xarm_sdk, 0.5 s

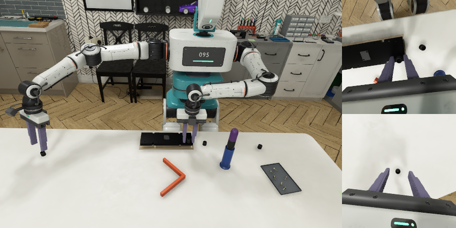R 428 -743 63, 17 -12 -98, -54 -84 1, 62. L 377 -69 51, 0 0 -100, 1 100 0, 31. Base. Camera 1098 -203 718, -81 5 -58, 3 100 4
right.set_servo_cartesian([428.5, -743.5, 63.1, 179.7, -12.0, -32.4])
right.set_gripper_position(410)
left.set_servo_cartesian([377.5, -68.6, 50.8, 180.0, 0.2, 179.3])
left.set_gripper_position(206)
base.move(0.0, 0.0, 0.0)

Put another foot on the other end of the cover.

right.set_servo_cartesian([429.6, -742.7, 32.2, 179.7, -12.0, -32.4])
right.set_gripper_position(222)
left.set_servo_cartesian([378.2, -57.5, 91.8, 179.9, 0.2, 179.3])
